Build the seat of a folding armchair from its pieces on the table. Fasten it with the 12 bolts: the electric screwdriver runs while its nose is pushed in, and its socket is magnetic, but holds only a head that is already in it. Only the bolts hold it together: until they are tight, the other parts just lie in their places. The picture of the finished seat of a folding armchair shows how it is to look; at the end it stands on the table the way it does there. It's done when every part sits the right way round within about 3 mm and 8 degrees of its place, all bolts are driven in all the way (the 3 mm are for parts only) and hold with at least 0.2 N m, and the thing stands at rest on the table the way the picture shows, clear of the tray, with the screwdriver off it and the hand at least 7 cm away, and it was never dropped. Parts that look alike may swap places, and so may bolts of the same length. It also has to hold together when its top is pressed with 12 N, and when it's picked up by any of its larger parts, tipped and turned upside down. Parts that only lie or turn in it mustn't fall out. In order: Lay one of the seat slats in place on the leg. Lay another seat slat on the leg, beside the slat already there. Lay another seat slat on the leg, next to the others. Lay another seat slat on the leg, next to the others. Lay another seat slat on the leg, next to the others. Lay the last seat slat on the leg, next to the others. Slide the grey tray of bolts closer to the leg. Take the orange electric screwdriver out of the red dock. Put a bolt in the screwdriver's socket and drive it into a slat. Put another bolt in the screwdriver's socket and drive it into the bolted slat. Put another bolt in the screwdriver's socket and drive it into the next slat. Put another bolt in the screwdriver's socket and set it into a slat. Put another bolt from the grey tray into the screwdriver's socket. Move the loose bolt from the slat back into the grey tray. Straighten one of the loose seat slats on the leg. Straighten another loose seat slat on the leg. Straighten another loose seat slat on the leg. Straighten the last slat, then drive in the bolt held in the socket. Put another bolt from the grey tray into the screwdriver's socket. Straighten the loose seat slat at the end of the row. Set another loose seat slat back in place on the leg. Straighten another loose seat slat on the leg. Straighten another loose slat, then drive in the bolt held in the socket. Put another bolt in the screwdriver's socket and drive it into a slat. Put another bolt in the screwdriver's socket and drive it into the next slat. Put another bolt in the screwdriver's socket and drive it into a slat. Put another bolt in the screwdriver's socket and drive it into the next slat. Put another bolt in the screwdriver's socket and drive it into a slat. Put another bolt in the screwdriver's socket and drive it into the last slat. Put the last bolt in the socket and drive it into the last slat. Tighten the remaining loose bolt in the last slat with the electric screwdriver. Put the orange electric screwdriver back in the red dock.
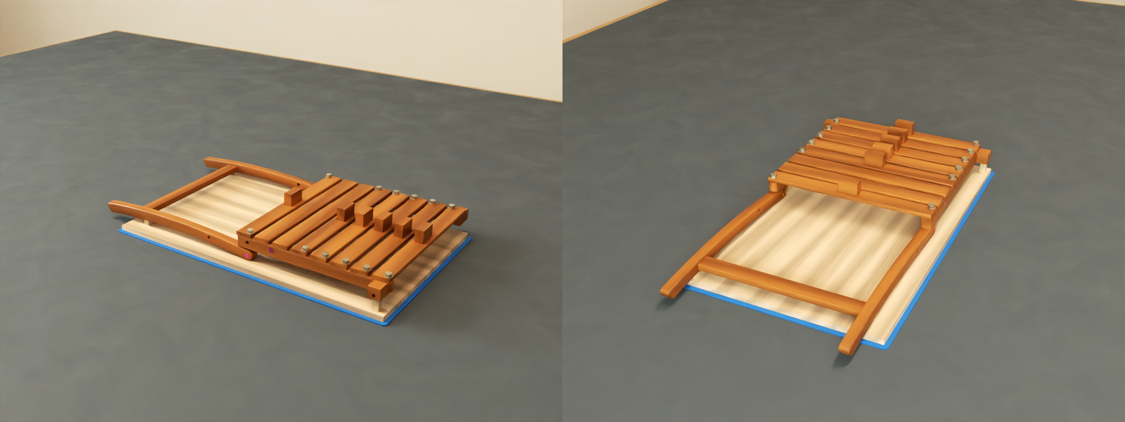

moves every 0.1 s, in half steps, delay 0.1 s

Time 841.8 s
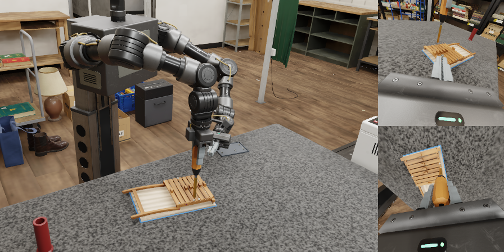C527 R515655505497600499536500407032e461560500 L531679558466516408406501535002e552626671

hold
hold
hold
hold
